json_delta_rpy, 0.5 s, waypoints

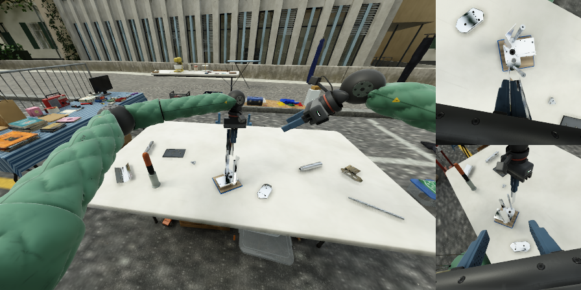R 673 -180 411, 30 64 -71, 91 -42 0, 69. L 806 19 237, -21 -1 -98, -17 99 2, 1. Base. Camera 151 9 651, 82 12 -56, 14 -99 0

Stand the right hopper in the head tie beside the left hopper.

{"right": {"position": {"x": -0.6, "y": 0.1, "z": -0.1}}, "left": {"position": {"x": -9.2, "y": -1.5, "z": -69.4}, "rotation": {"roll": 0.0, "pitch": -0.1, "yaw": 0.1}}}
